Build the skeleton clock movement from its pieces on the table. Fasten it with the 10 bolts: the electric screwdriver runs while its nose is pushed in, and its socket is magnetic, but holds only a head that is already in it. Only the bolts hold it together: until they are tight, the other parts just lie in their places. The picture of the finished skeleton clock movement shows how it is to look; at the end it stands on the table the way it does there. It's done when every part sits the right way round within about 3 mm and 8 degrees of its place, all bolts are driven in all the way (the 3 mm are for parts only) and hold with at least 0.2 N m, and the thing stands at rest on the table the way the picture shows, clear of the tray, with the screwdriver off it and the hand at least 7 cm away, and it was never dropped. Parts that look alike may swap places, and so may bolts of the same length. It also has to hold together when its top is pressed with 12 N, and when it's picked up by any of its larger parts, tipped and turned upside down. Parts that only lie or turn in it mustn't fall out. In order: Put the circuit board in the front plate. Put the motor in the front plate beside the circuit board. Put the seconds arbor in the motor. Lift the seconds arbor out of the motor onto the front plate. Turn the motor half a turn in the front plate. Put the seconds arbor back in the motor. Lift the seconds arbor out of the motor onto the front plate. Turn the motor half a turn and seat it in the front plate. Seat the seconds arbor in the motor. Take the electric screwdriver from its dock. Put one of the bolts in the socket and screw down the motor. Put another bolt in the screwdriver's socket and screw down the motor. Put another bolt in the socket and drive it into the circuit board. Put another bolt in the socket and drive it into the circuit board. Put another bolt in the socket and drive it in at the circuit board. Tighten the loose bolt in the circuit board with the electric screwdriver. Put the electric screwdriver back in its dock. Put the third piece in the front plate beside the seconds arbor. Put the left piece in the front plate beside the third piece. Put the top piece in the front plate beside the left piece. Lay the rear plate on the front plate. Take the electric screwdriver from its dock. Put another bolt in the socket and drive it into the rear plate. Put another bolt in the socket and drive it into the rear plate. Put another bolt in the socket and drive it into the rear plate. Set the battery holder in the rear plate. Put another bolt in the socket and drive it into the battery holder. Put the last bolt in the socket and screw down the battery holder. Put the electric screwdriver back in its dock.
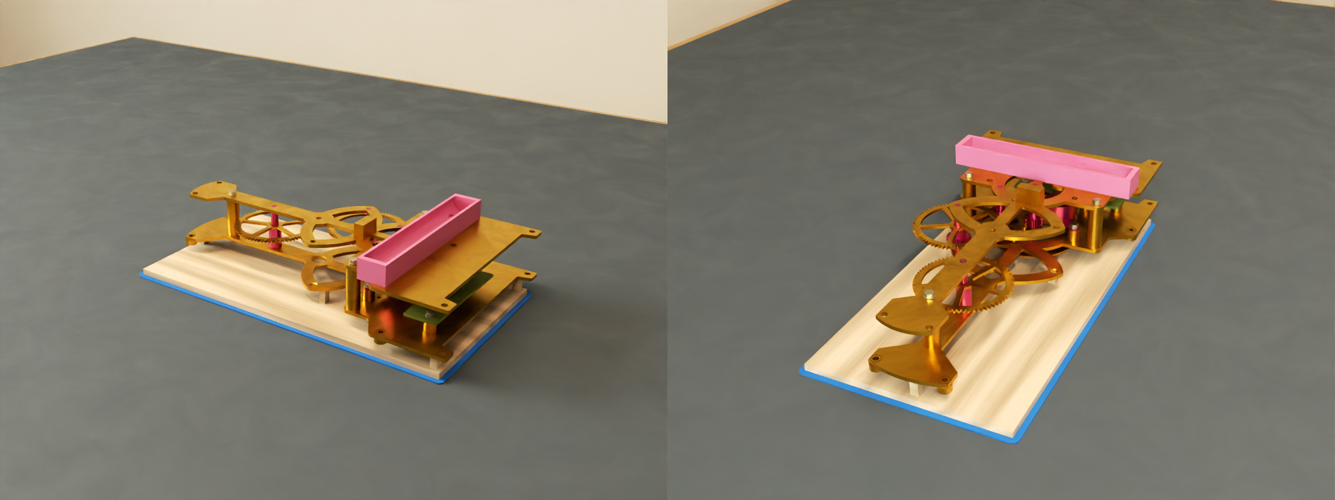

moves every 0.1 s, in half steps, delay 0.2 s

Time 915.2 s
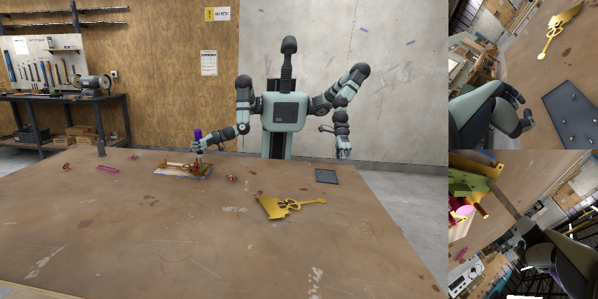C519 R459592519403511523478513403000t529554586i517531557m505530557r492527553e524525560 L632606508500600501506499600005t514474590i515448591m506464562r491466555e670511570

Re620528474
Re620528474
Re620528474
hold
Ri502507490m500508493
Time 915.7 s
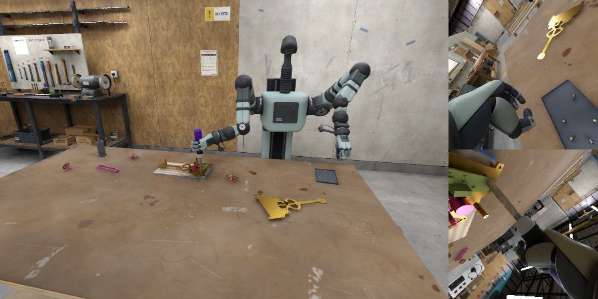C519 R459592519403511523478513403000t529554586i517531557m504530557r492527553e524525560 L632606508500600501506499600005t514474590i515448591m506464562r491466555e670511570

hold
hold
Ri501507490
hold
hold
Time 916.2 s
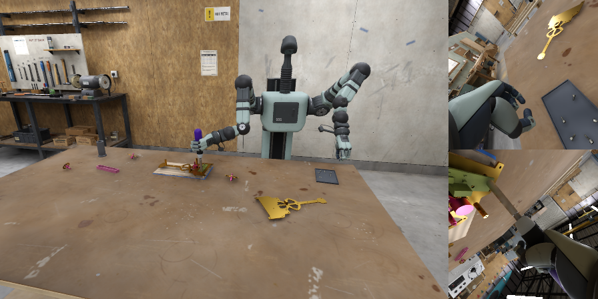C519 R458592519403511523478513403000t529554586i517531557m504530557r492527553e524525560 L632606508500600501506499600005t514474590i515448591m506464562r491466555e670511570

hold
hold
hold
hold
hold
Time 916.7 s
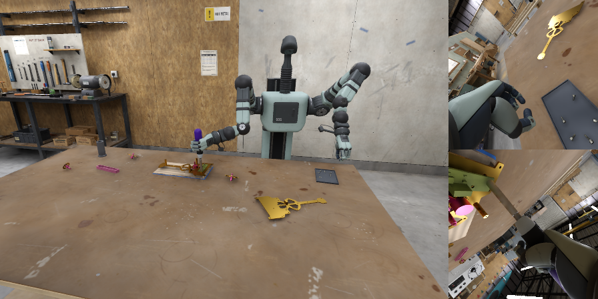C519 R458592519403511523478513403000t529554586i517531557m504530557r492527553e524525560 L632606508500600501506499600005t514474590i515448591m506464562r491466555e670511570

hold
hold
hold
Ri500507490
hold
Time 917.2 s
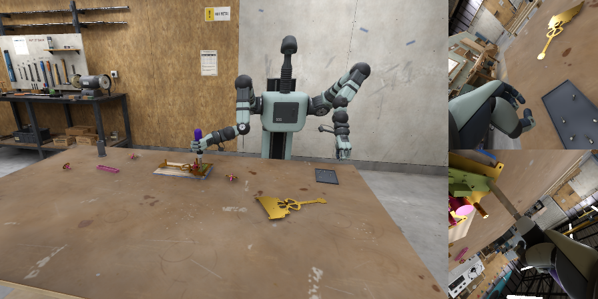C519 R458592519403511523478513403000t529554586i517531557m504530557r492527553e524525560 L632606508500600501506499600005t514474590i515448591m506464562r491466555e670511570

hold
hold
hold
hold
hold
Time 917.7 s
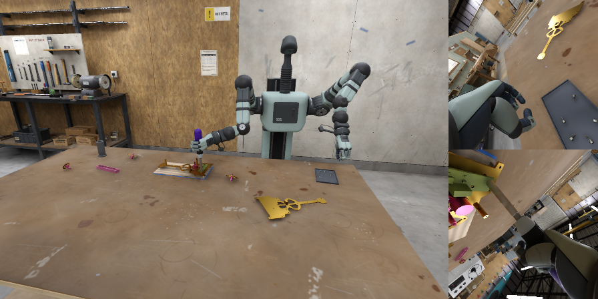C519 R458592519403511523478513403000t529554586i516531557m504530557r492527553e524525560 L632606508500600501506499600005t514474590i515448591m506464562r491466555e670511570

Ri501507491
hold
Rm501508493
hold
hold
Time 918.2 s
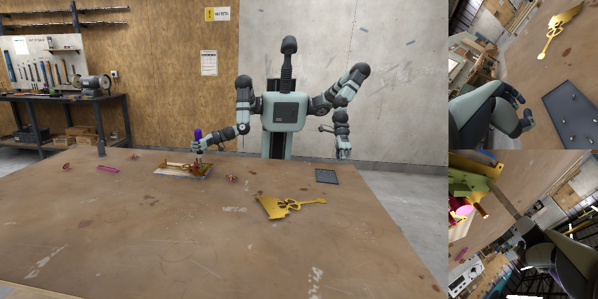C519 R459592519403511523478513403000t529554586i517531557m505530557r492527553e524525560 L632606508500600501506499600005t514474590i515448591m506464562r491466555e670511570

hold
hold
Rm500508493
hold
hold
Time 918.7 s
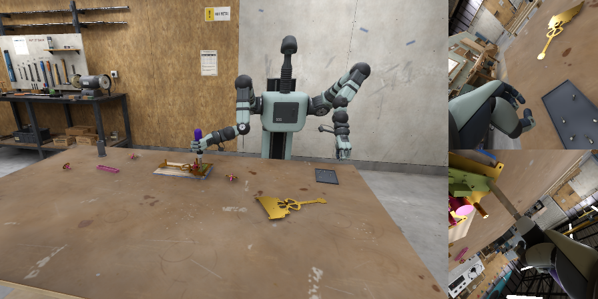C519 R458592519403511523478513403000t529554586i517531557m505530557r492527553e524525560 L632606508500600501506499600005t514474590i515448591m506464562r491466555e670511570

hold
Ri502507491
hold
hold
hold
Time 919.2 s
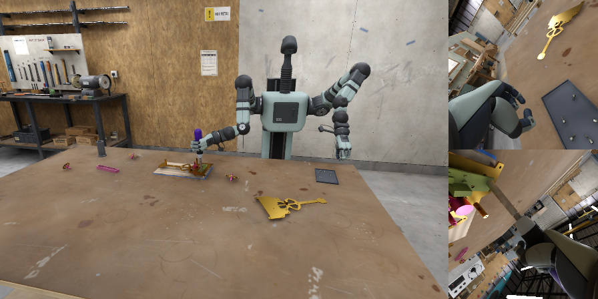C519 R459592519403511523478513403000t529554586i517531557m505530557r492527553e524525560 L632606508500600501506499600005t514474590i515448591m506464562r491466555e670511570

hold
Ri501507491
hold
hold
Rm500508493
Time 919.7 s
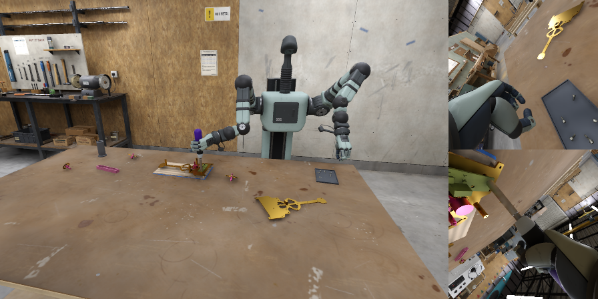C519 R459592519403511523478513403000t529554586i517531557m505530557r492527553e524525560 L632606508500600501506499600005t514474590i515448591m506464562r491466555e670511570

hold
Ri500507491
hold
hold
hold
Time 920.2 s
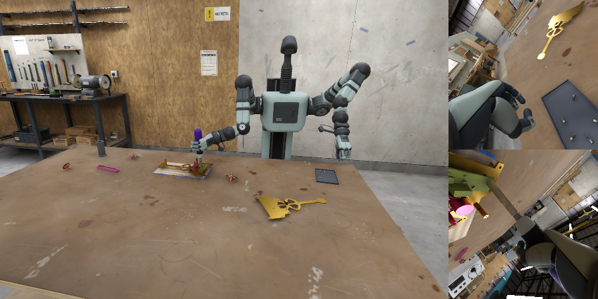C519 R459592519403511523478513403000t529554586i516531557m505530557r492527553e524525560 L632606508500600501506499600005t514474590i515448591m506464562r491466555e670511570

hold
R501496504 L499500504499506501500
R501476504 L497502506500514503500
R501448504 L497506511501522504500
R503420500501498501500i501507490 L497508514503528506500
